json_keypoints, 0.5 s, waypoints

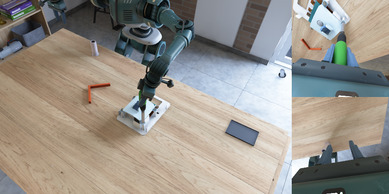R 329 -310 266, 0 1 -100, 0 -100 -1, 53. L 554 468 237, 17 -30 -94, 87 50 0, 34. Base. Camera 1100 879 1027, -54 -38 -75, -58 82 0
{"right": {"points": [329.0, -310.9, 385.8, 328.8, -273.8, 266.1, 328.5, -346.4, 265.6]}, "left": {"points": [533.6, 503.8, 350.1, 577.3, 481.8, 237.3, 530.4, 454.9, 237.3]}, "base": [0.0, 0.0, 0.000]}

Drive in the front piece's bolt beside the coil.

{"right": {"points": [329.5, -310.6, 385.7, 329.1, -273.5, 265.9, 328.9, -346.0, 265.5]}, "left": {"points": [533.6, 504.0, 345.6, 562.5, 473.4, 232.8, 545.0, 463.3, 232.9]}}
